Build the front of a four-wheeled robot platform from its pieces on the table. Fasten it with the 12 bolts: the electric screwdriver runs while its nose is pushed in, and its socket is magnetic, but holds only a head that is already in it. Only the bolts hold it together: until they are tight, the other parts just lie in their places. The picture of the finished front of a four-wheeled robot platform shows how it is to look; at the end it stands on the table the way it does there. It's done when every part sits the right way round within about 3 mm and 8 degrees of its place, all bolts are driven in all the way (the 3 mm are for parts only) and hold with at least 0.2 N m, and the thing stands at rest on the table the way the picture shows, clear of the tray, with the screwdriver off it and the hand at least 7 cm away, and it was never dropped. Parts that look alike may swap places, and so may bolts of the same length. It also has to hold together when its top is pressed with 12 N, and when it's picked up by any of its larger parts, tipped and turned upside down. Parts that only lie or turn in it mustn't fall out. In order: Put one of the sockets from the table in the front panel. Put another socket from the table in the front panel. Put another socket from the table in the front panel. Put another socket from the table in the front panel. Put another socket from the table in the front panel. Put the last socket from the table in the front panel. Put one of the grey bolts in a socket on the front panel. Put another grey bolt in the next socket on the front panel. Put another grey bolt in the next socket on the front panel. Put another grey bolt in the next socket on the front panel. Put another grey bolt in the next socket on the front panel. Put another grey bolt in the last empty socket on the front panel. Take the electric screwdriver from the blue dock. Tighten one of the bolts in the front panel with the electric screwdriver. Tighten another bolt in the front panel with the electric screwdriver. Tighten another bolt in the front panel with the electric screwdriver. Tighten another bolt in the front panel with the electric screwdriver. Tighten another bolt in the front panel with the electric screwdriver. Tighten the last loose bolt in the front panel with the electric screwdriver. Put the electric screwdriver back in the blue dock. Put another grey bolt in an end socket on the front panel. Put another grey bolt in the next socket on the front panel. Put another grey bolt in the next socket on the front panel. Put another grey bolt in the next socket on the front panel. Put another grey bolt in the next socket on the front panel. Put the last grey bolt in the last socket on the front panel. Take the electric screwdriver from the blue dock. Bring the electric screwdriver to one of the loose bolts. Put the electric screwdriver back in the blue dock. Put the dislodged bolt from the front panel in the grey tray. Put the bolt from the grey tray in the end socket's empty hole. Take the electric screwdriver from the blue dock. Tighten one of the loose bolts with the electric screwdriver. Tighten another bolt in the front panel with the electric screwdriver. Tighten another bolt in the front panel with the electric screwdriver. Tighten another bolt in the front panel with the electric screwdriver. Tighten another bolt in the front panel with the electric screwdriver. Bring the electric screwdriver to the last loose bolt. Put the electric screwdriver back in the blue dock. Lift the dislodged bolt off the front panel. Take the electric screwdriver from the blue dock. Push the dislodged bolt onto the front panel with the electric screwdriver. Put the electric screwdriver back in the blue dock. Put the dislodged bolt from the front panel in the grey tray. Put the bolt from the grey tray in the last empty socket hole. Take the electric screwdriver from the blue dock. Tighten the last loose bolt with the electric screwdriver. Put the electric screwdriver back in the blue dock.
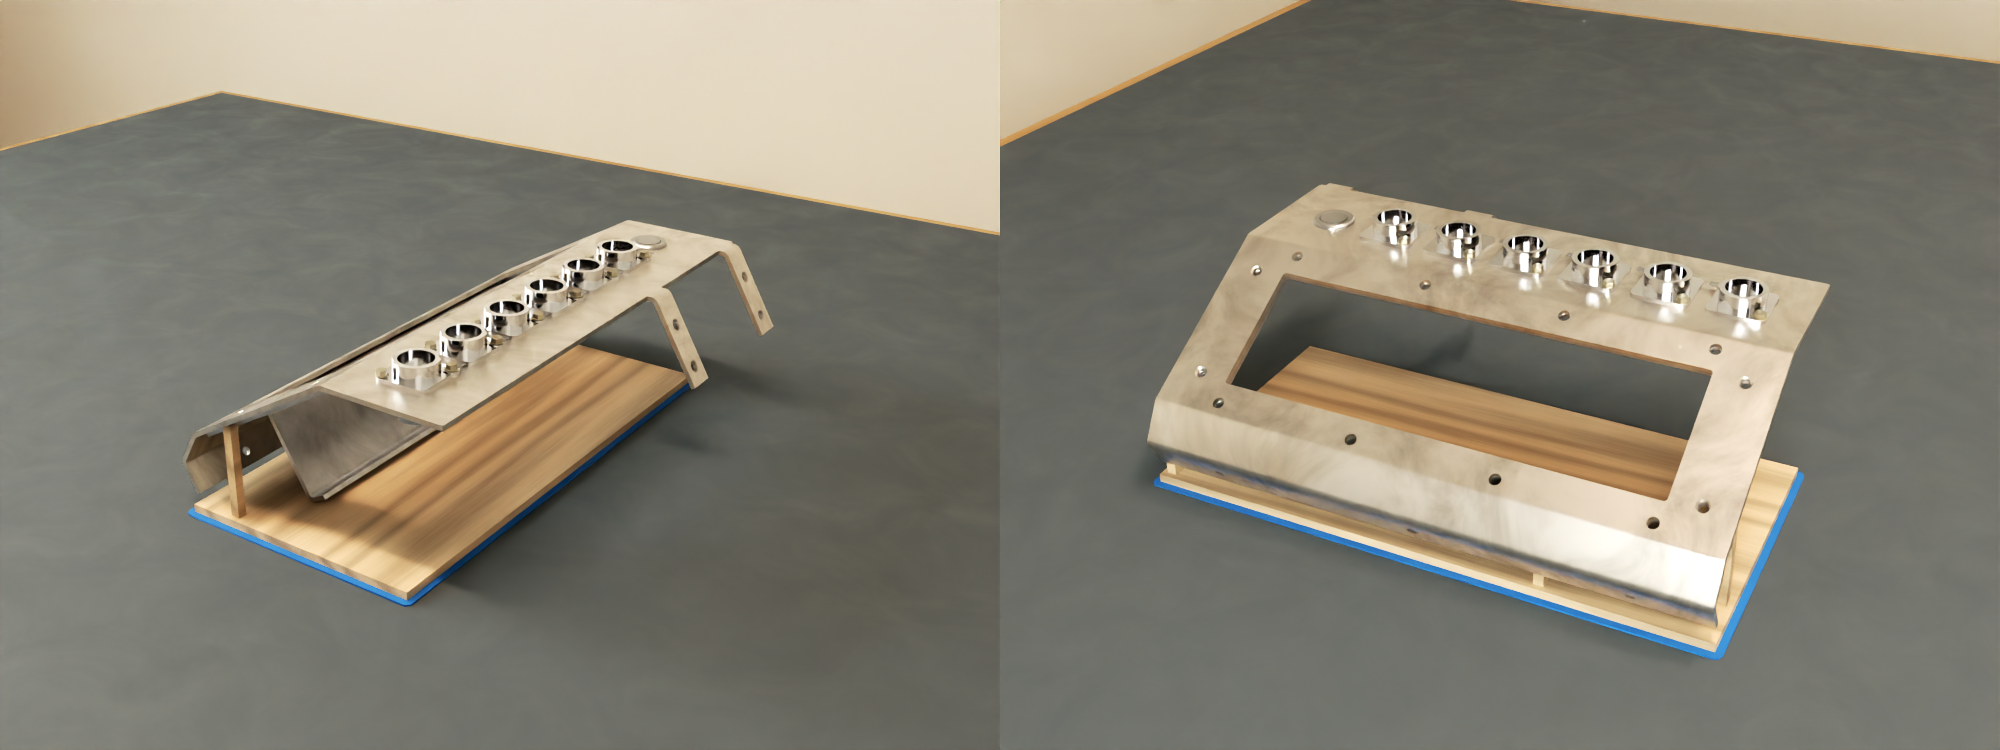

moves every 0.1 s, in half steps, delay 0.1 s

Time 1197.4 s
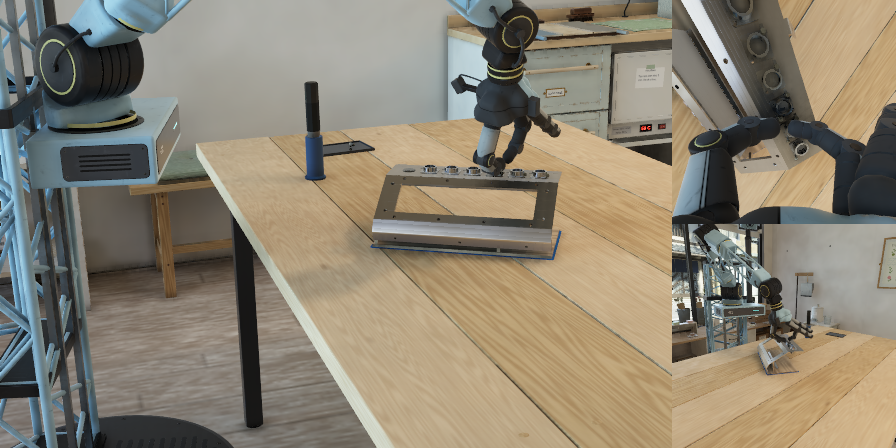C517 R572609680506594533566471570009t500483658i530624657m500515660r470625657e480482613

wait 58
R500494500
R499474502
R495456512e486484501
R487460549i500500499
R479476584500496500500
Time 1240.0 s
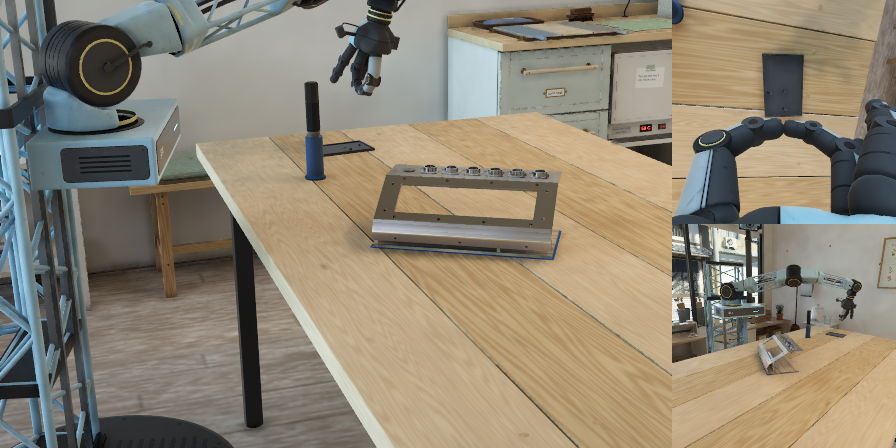C517 R514604852473596503472489595000t500488657i530610668m500508659r470611668e490523743

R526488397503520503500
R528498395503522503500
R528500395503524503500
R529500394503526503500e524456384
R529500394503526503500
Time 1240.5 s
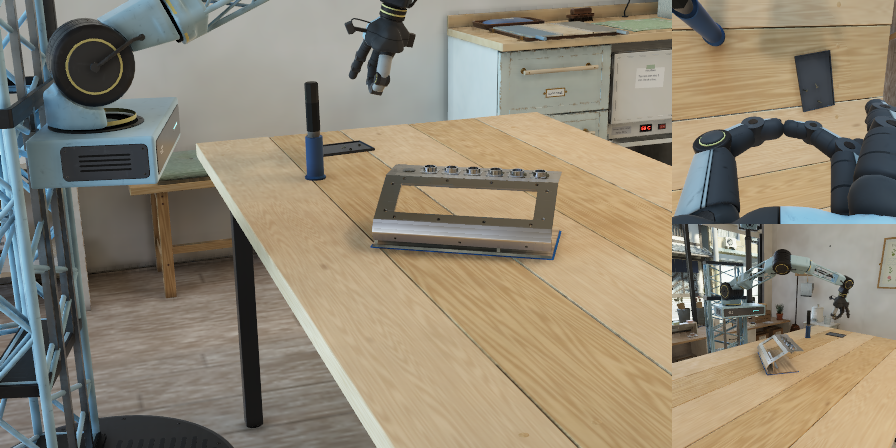C517 R521601826474596511491486599000t500488657i530610668m500508659r470611668e501505712

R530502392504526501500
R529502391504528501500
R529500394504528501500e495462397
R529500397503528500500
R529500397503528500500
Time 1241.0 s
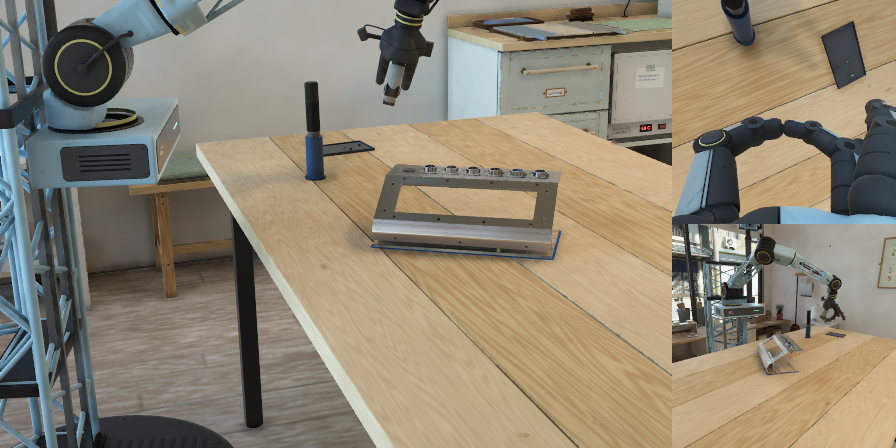C517 R529601797478595522517481597000t500488657i530610668m500508659r470611668e503493682

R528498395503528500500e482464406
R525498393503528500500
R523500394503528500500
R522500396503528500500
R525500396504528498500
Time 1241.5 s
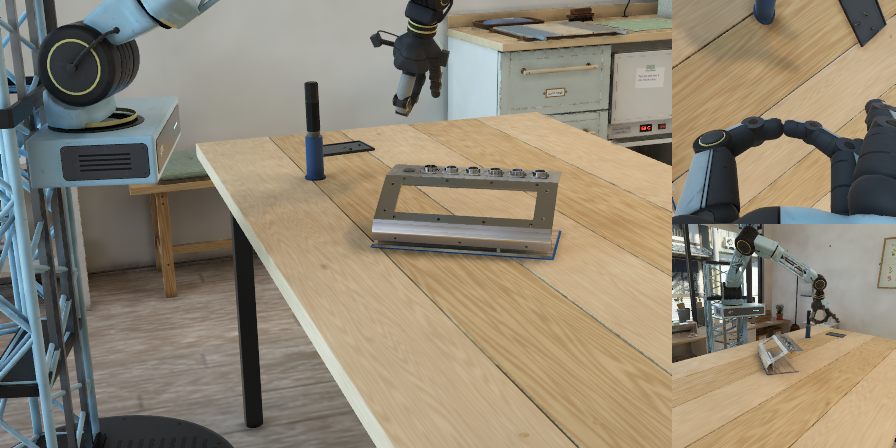C517 R537601769486594530542478588000t500488657i530610668m500508659r470611668e497483658

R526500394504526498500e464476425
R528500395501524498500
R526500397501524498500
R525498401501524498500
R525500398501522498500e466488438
